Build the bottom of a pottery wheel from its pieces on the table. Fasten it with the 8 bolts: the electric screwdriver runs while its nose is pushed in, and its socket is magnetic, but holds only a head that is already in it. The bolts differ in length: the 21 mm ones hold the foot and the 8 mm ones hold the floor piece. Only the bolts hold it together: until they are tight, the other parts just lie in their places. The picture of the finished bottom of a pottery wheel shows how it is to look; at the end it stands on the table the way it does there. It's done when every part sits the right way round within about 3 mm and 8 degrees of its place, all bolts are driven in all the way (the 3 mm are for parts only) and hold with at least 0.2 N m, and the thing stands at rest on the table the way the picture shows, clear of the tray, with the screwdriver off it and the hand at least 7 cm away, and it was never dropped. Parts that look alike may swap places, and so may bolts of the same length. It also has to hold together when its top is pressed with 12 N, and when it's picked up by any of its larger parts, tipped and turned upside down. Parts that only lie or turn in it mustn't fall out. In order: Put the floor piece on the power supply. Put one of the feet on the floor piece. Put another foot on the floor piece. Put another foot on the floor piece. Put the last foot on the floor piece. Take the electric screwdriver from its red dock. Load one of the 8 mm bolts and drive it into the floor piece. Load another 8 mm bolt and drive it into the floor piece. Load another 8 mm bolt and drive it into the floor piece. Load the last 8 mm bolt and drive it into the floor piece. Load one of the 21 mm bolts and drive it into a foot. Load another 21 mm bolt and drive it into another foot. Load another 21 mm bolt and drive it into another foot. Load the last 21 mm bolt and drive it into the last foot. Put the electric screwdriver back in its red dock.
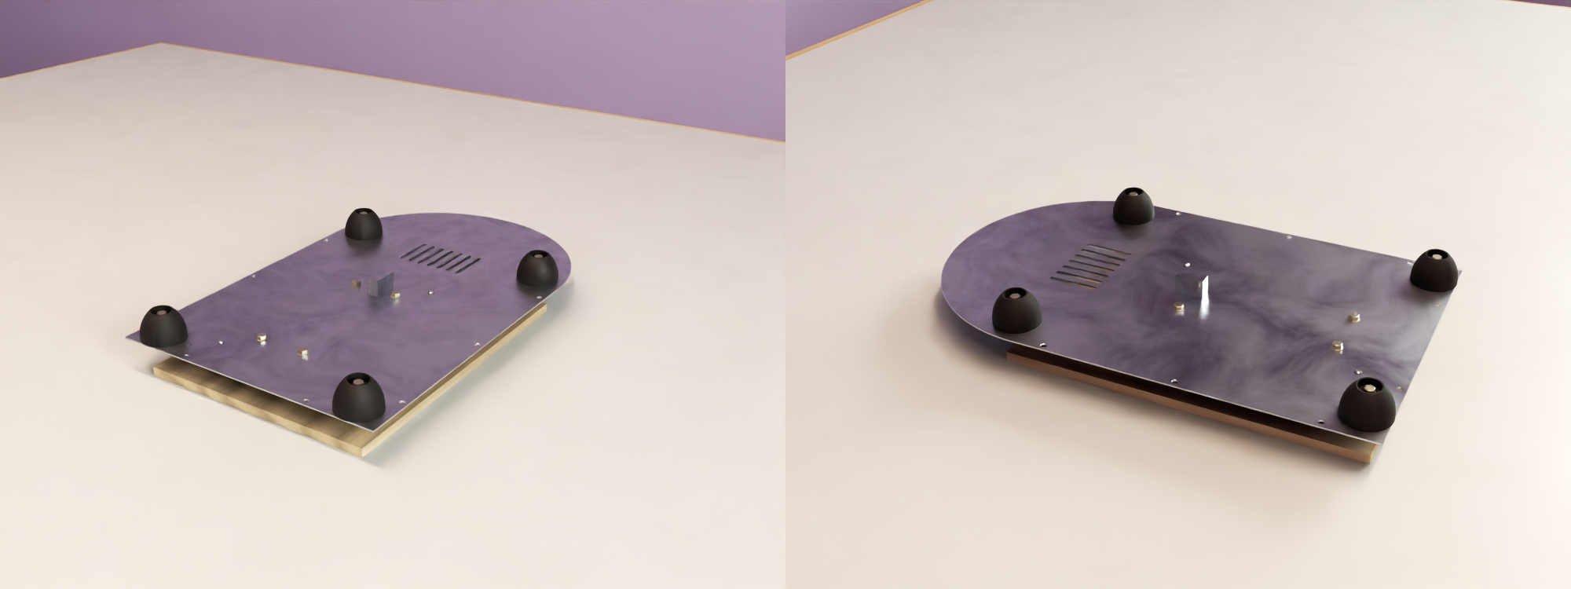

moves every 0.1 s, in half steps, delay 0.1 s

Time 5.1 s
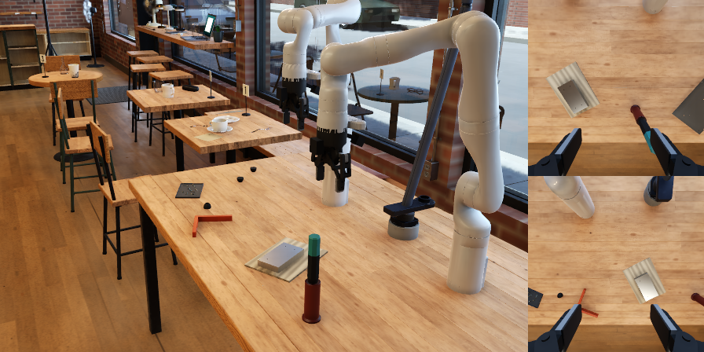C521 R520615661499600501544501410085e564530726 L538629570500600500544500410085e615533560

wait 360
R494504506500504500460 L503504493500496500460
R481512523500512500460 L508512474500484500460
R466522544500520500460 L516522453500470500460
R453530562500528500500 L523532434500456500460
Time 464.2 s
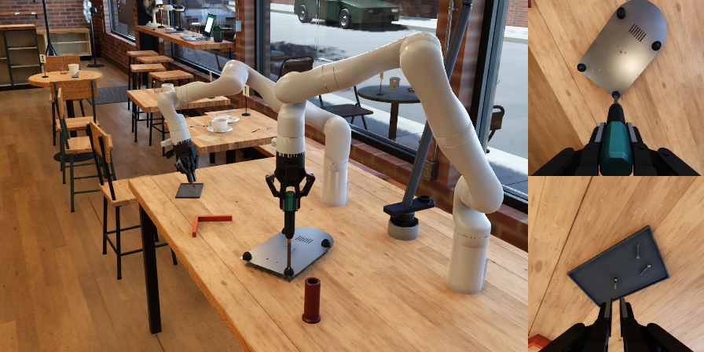C521 R427693750524596485551501586010e471587725 L514648581501600501600499505027e585545557

L500502500
hold
L500504500
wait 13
L501504502
L503504505
hold
L498504501
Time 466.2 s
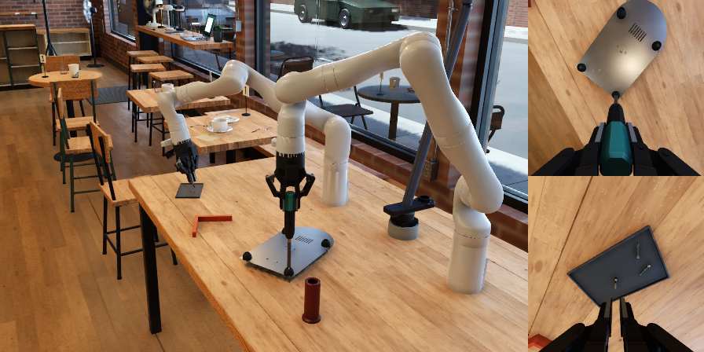C521 R427693750523596485551501586010e471587725 L514648582501600500600499505027e585545558

L498504497
L502502496
L504502500
L499502503
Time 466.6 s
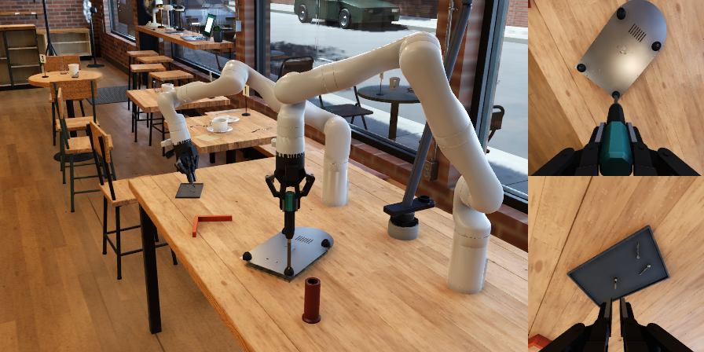C521 R427693750524596485551501586010e471587725 L514648582501600501600499505027e585545557

L495502503
L498502497
L504502495
L504502502
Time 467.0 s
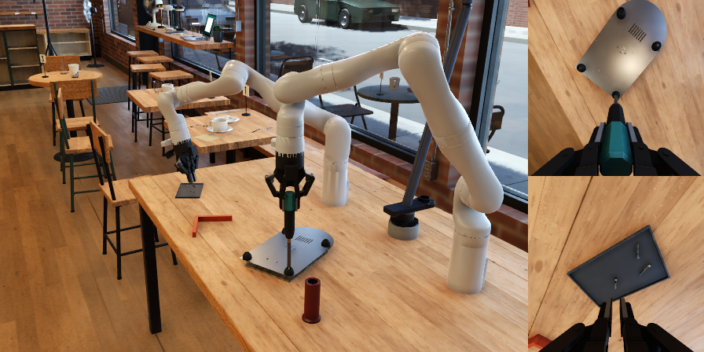C521 R427693750524596485551501586010e471587725 L514648582501600500600499505027e584546558

hold
L496502500
hold
L498502497
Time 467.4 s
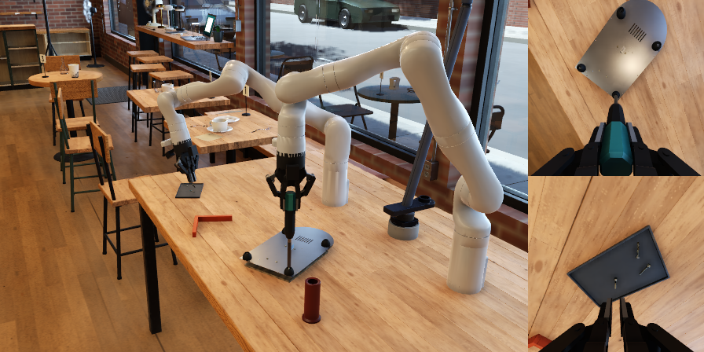C521 R427693750523596485551501586010e471587725 L514648582501600500600499504027e585545558

L503502501
hold
hold
hold
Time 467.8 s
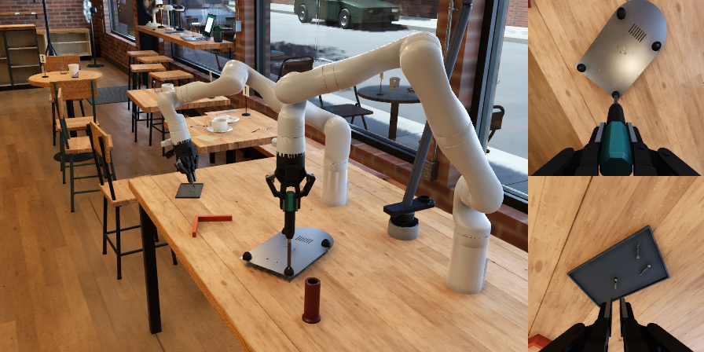C521 R427693750523596485551501586010e471587725 L514648582500600500600500505027e585545558

hold
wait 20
R500510500500502500500 L500504500
R499520498500504500500 L500506500
R501530497500506500500 L500508500
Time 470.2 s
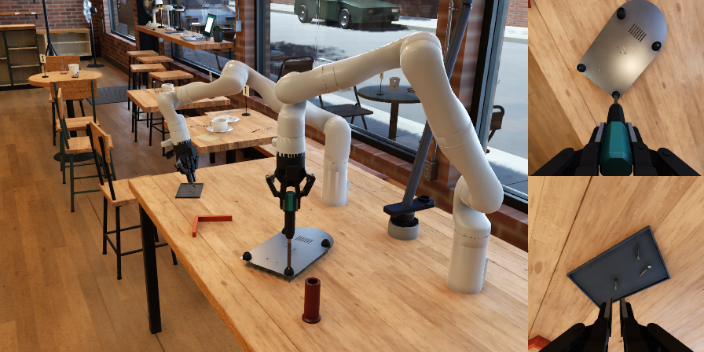C521 R427694750523596485552501585010e471587725 L514648582501600501600499505027e585545558

R502530499500506500500 L500510500
R500526500 L500510500
R500522500 L500510500
R500516500 L500510500
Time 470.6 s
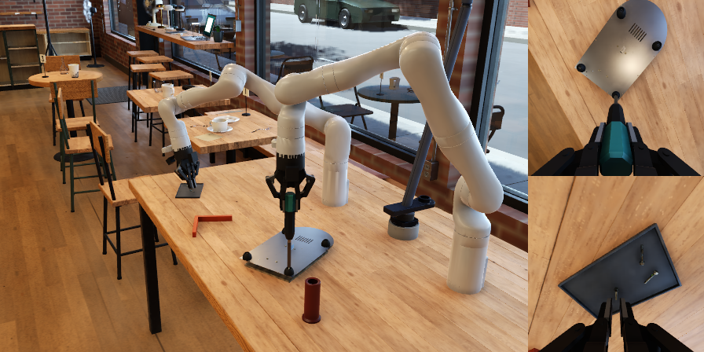C521 R427699750523596484555501584010e470590725 L514649582501600500600499505027e585545558

R500512500 L500512500
R500508500
R498506501
R500504500 L502510499
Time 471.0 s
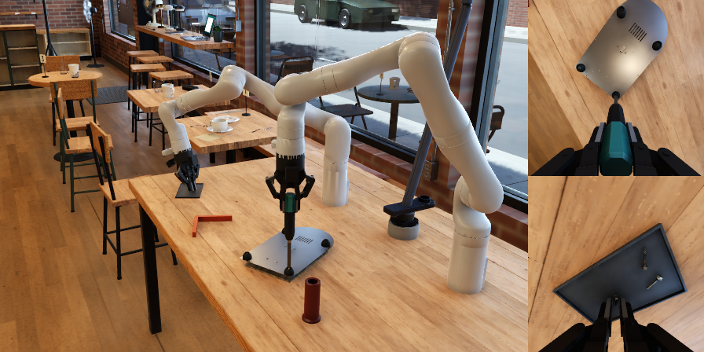C521 R427702750523596484555501584010e469591725 L514649582501600500600499505027e584546558

R500504500 L502512499
R500504500
R500504500500500500495
R500504500500500500495 L500512500
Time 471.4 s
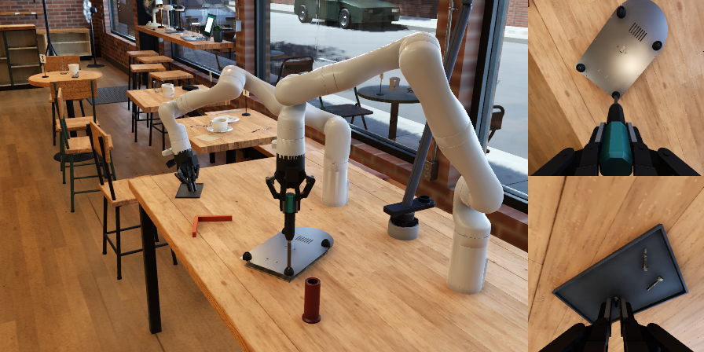C521 R427703750523596484555501584010e469591725 L514649582501600500600499505027e585546558

R500504500500500500495
R500504500500500500491
R502504499
hold
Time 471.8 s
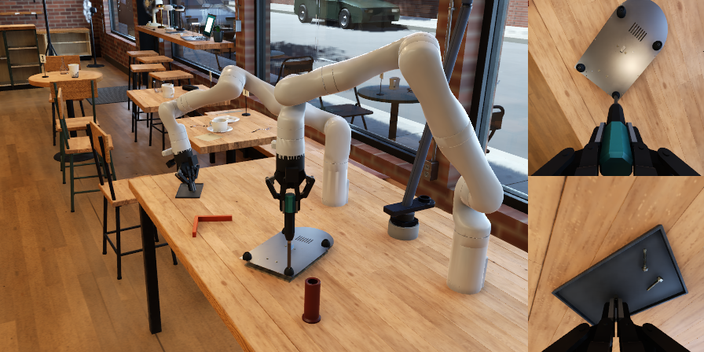C521 R427703750523596484555501584002e469591725 L514649582501600500600499505027e584546558

hold
L502512499
hold
hold
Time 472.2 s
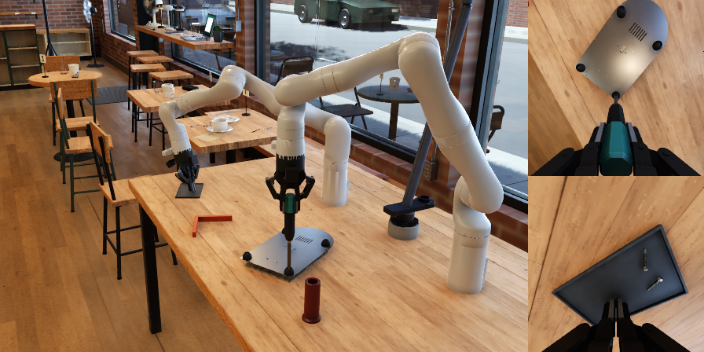C521 R427703750523596484555501584002e469591725 L514650582501600500600499505027e584546558

hold
L500512500
hold
hold
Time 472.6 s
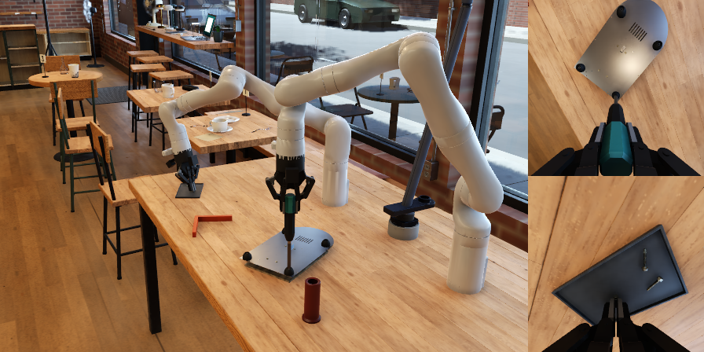C521 R427703750523596484555501584002e469591725 L514650582501600500600499505027e584546558

L502512499
hold
L502512499
hold
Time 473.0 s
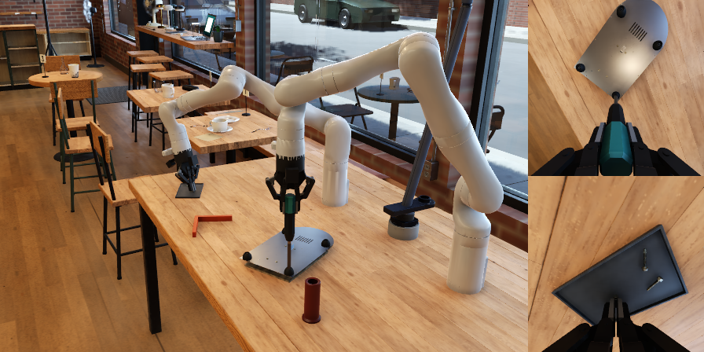C521 R427703750523596484555501584002e469591725 L514650582501600500600499505027e584546558

hold
L502512499
L502514499
hold
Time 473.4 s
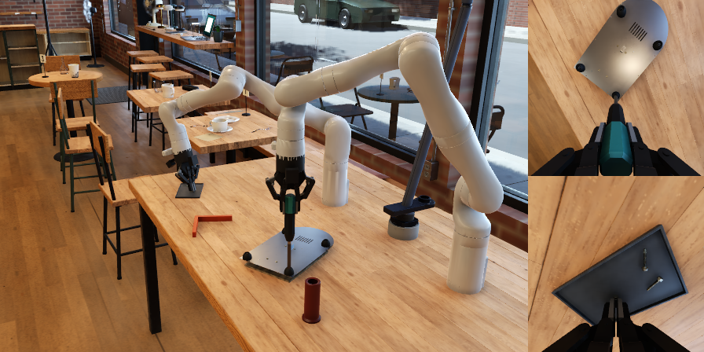C521 R427703750523596484555501584002e469591725 L514650582501600500600499505027e584546558

hold
hold
hold
hold
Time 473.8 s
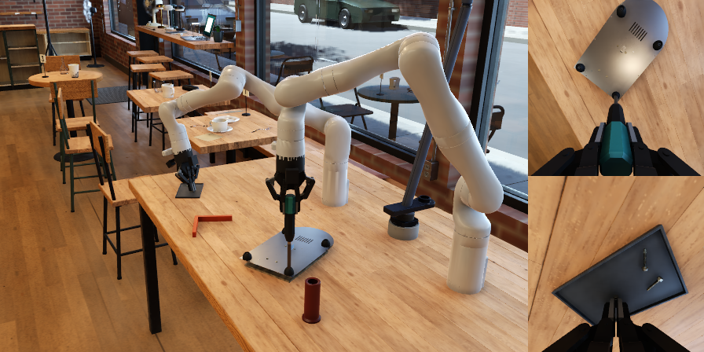C521 R427703750523596484555501584002e469591725 L514650582501600500600499505027e584546558

hold
hold
hold
hold
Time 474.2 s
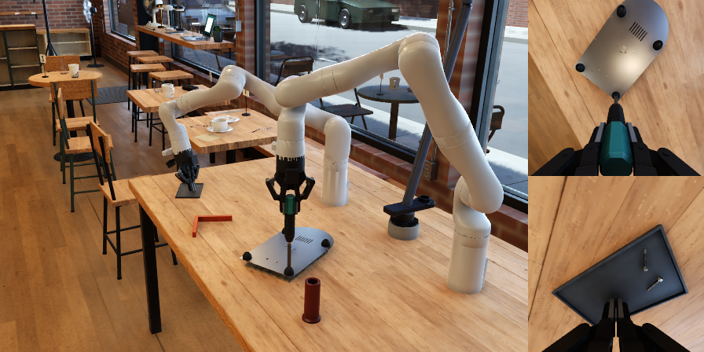C521 R427703750523596484555501584002e469591725 L514650582501600500600499505027e584546557

hold
hold
hold
hold
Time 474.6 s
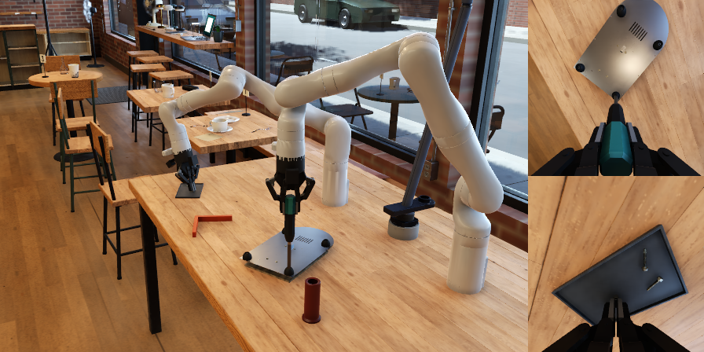C521 R427703750523596484555501584002e469591725 L514651582501600500600499505027e584546557

hold
hold
hold
hold
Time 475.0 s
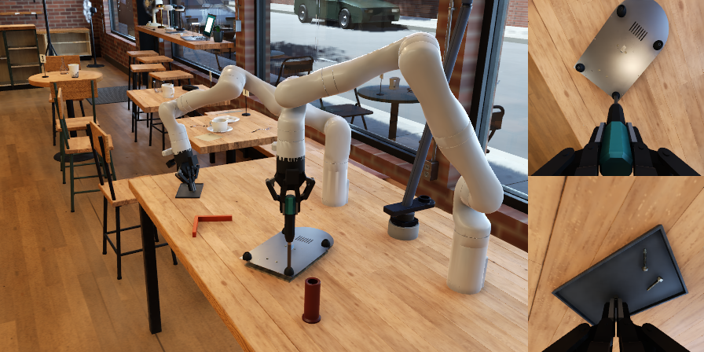C521 R427703750523596484555501584002e469591725 L514651582501600501600499505027e584546557

hold
hold
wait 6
R502500499 L500504500
R502480499 L500484500
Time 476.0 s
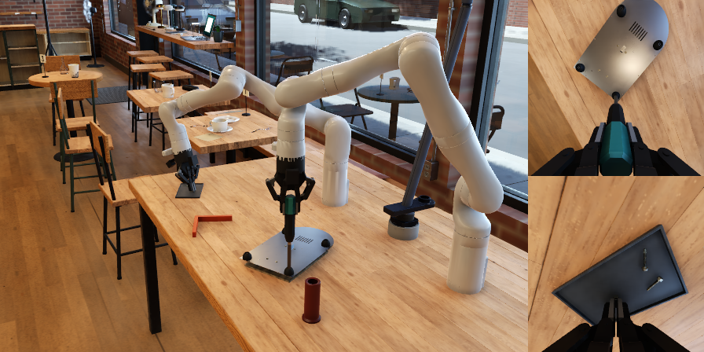C521 R427703750523596484555501584002e469591725 L514651582501600500600499505027e584546557

R502460499 L502464499
R497448499 L502452499
R500460500 L498444501
R500478500 L500458500
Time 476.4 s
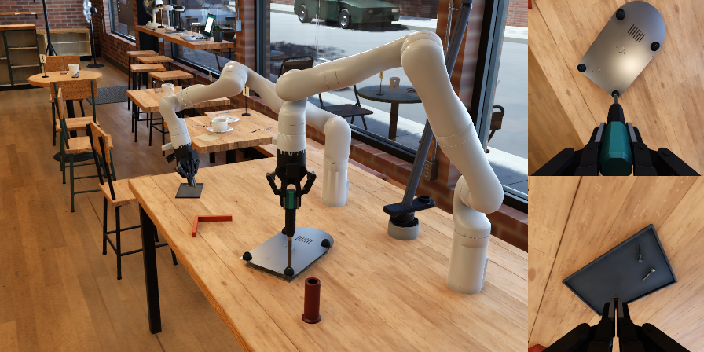C521 R427696749522596484555501584002e471587725 L514645582500600501600500505027e586544558

L498466501
L500480500
hold
hold
